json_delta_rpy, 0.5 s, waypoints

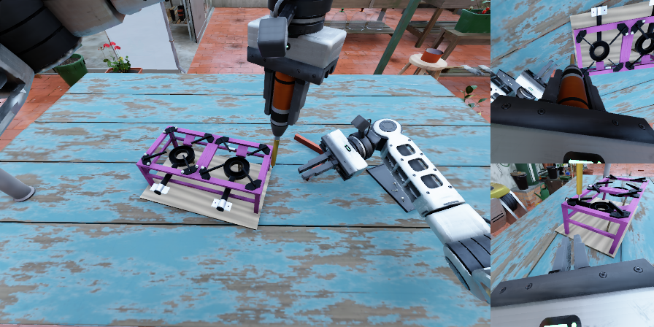R 410 -145 92, -32 91 -28, 91 38 18, 7. L 396 -61 275, 0 0 -100, 61 79 0, 34. Base. Head 0 50. Camera 117 0 471, 64 0 -77, 0 -100 0

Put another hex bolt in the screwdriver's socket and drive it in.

{"right": {"position": {"x": 1.1, "y": -63.5, "z": -9.8}, "rotation": {"roll": -5.7, "pitch": -36.6, "yaw": 14.5}, "grip": 0.08}, "left": {"position": {"x": -10.6, "y": 113.1, "z": -0.7}, "rotation": {"roll": 0.1, "pitch": 0.2, "yaw": 0.0}, "grip": 0.22}, "base": {"forward": -0.1, "left": 0.0, "turn_left": 0.0}}
